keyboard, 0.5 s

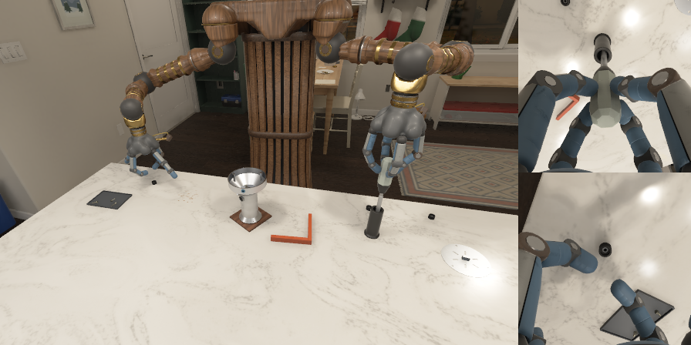R -503 610 1019, 0 100 0, -48 0 -88, 30, tips 0 -25 163, 146 0 157, 0 25 163, -146 0 157. L 346 418 666, -3 100 -5, 98 2 -19, 27, tips 0 23 177, 22 -2 176, -3 -24 177, -24 2 178. Base. Camera 1434, -2 53 85, 100 5 0

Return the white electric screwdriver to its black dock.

L> f65 x15
